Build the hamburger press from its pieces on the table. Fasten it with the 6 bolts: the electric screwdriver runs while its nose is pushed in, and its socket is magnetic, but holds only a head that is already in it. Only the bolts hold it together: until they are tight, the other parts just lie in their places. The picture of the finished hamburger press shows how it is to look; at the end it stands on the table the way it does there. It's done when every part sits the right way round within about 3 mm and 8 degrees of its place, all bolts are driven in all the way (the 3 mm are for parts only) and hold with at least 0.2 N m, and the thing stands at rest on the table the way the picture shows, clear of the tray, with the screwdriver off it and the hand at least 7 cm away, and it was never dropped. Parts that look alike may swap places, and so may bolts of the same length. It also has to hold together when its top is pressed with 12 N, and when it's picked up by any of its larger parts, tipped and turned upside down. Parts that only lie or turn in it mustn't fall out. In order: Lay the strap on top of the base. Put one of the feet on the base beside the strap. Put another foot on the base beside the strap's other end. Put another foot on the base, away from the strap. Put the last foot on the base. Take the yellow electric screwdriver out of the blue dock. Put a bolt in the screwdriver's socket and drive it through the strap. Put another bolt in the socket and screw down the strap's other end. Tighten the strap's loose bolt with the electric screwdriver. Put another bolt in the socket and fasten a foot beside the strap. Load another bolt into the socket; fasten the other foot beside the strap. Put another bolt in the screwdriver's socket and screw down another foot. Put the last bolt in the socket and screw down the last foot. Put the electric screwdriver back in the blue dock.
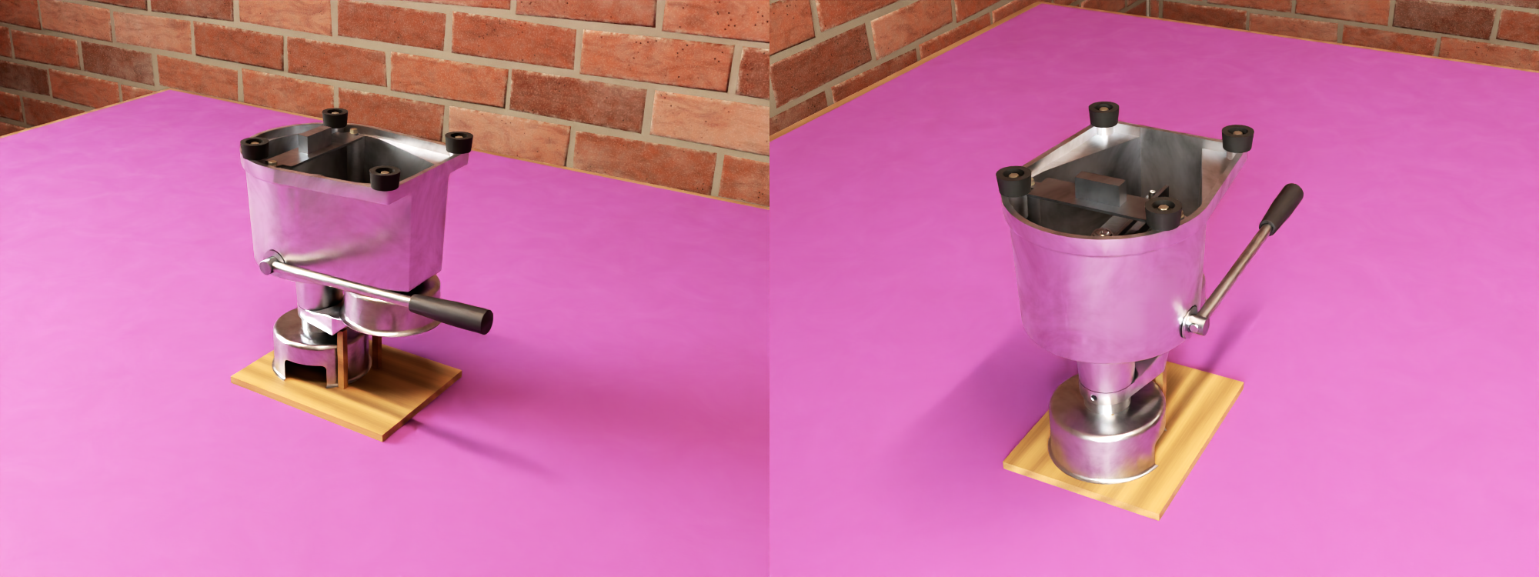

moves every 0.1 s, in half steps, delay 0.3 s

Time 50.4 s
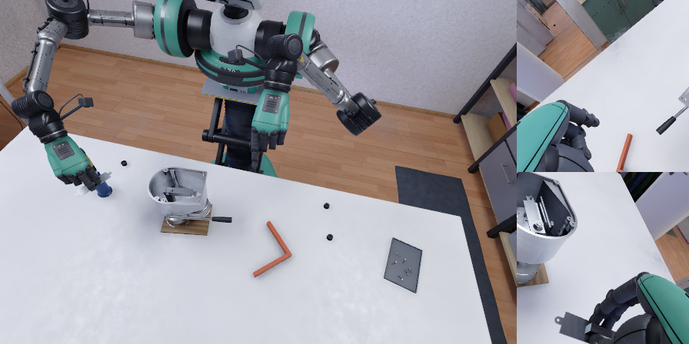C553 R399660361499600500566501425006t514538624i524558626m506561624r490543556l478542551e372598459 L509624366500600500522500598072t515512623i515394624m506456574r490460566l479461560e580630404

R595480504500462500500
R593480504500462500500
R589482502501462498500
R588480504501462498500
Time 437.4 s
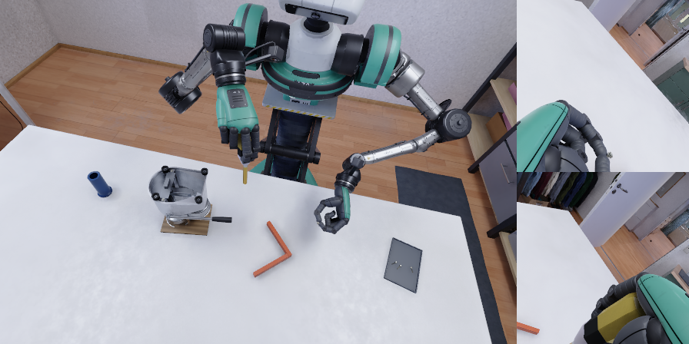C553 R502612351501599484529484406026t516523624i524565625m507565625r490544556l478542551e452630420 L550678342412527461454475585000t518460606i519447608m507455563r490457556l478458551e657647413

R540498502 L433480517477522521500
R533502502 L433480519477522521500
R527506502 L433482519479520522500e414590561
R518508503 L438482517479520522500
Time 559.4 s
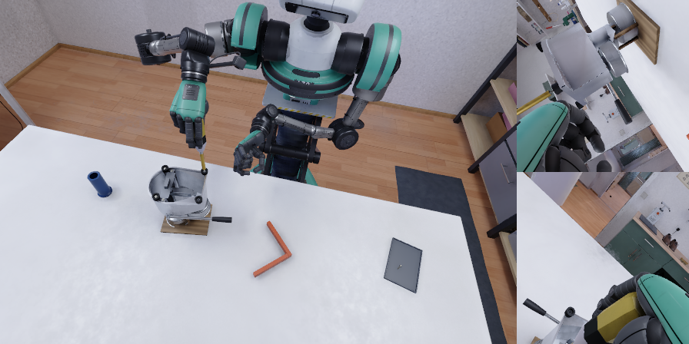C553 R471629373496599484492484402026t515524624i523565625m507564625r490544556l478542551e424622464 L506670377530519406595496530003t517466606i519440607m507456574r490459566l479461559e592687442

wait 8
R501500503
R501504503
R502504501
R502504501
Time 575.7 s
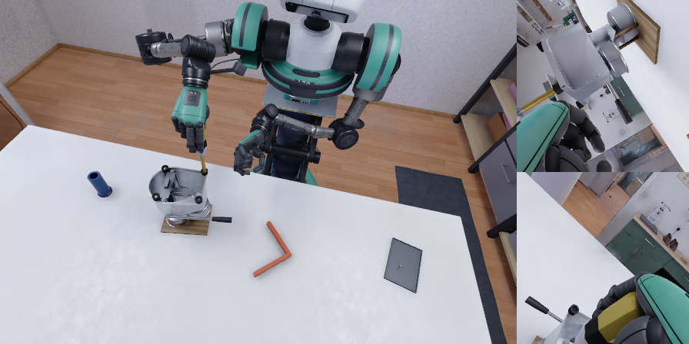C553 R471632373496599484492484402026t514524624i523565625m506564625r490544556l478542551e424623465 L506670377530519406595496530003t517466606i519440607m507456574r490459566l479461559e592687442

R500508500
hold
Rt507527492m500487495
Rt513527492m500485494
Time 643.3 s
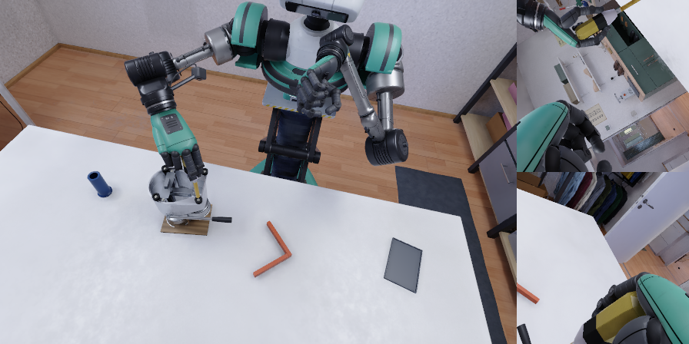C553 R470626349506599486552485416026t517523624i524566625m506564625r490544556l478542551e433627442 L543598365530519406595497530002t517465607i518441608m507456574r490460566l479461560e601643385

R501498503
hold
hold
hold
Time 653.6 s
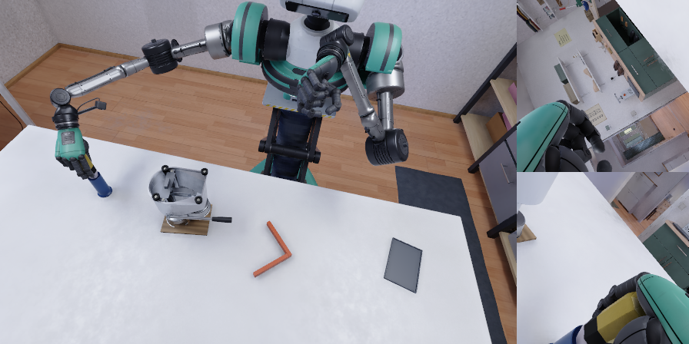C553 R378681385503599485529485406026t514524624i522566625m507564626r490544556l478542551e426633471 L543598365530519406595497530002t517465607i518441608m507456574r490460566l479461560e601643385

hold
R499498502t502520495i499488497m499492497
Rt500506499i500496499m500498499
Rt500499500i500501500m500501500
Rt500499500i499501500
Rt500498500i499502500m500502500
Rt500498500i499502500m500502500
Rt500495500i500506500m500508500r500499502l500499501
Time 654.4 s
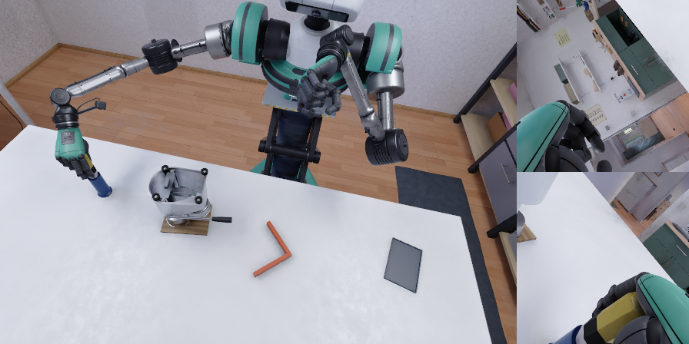C553 R378681385503599485529484406030t514522624i523567626m507566626r490544556l478542551e426633471 L543598365530519406595497530002t517465607i518441608m507456574r490460566l479461560e601643385

R502500501499498497500t500491500i500512499m500513499r500498504l500499503
Rt501488500i501515499m500516499r500498507l500498506
R500500500500500500500i501511500r500499504
Rt501496500r500500504l500500502
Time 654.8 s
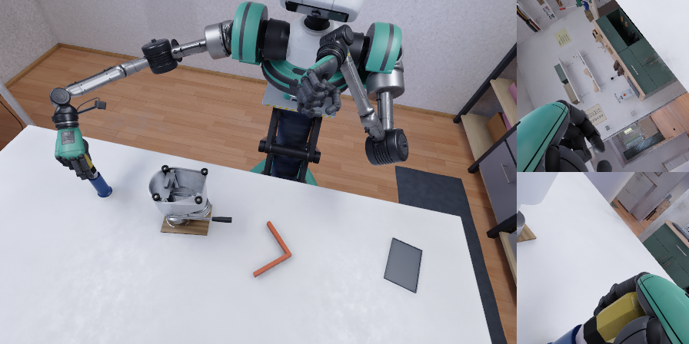C553 R378681385503599485529484406039t514518624i523572626m507572626r490543557l478541551e426633471 L543598365530519406595497530002t517465607i518441608m507456574r490460566l479461560e601643385

Rt500499500r500499504l501499503
R500498500l501499503
R500488500
R500474500
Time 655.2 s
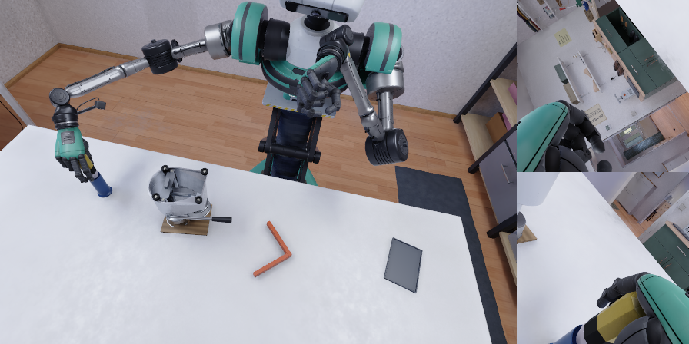C553 R378681385504599484530484406062t515508624i524586626m507585625r490541563l478540556e426633471 L543598365530519406595497530002t517465607i518441608m507456574r490460566l479461560e601643385

R499452502
R501434503
R501422503
R500420500
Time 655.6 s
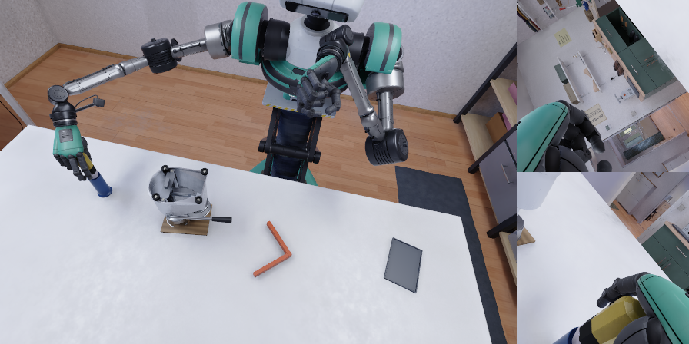C553 R378677385504599485530484406062t515508624i524586626m507585625r490540566l479539559e425633471 L543598365530519406595497530002t517465607i518441608m507456574r490460566l479461560e601643385

R501424498
R501432498
R501448498
R500466500
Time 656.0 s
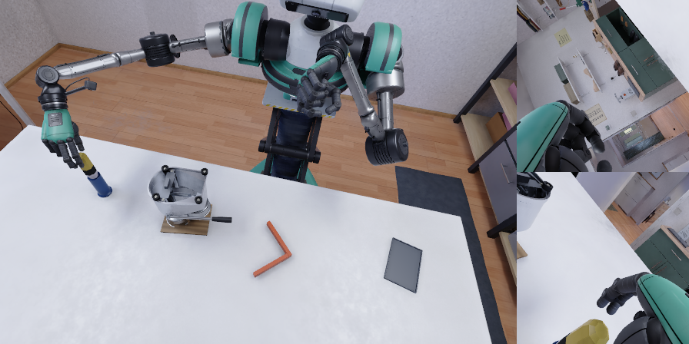C553 R378662385504599484530484406062t515508624i524586626m507585625r490540566l479539559e424628472 L543598365530519406595497530002t517465607i518441608m507456574r490460566l479461560e601643385

R502484501
hold
hold
hold
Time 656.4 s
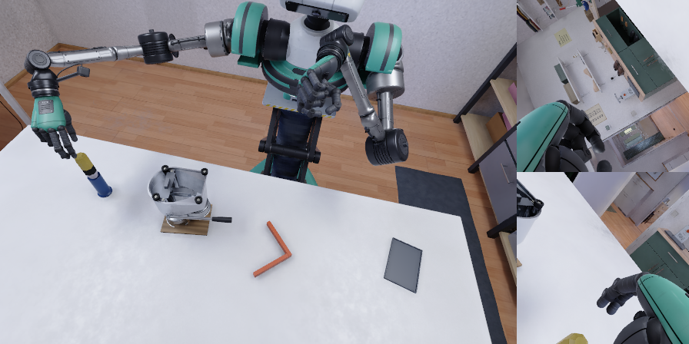C553 R378652385504599485530484406062t515508624i524586626m507585625r490540566l479539559e424625470 L543598365530519406595497530002t517465607i518441608m507456574r490460566l479461560e601643385

hold
R500498500
hold
hold
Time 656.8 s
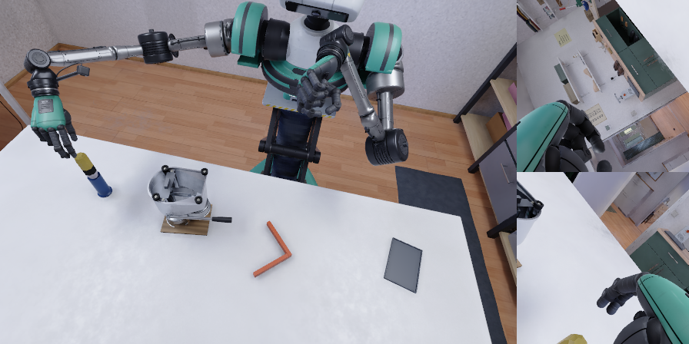C553 R378652385504599485530484406062t515508624i524586626m507585625r490540566l479539559e424625470 L543598365530519406595497530002t517465607i518441608m507456574r490460566l479461560e601643385

hold
hold
hold
hold
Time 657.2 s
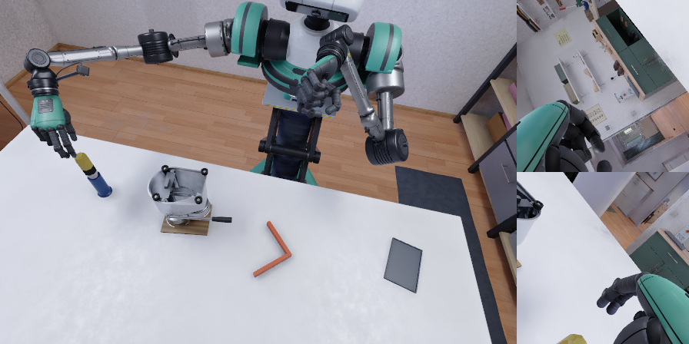C553 R378652385504599485530484406062t515508624i524586626m507585625r490540566l479539559e424625470 L543598365530519406595497530002t517465607i518441608m507456574r490460566l479461560e601643385

done
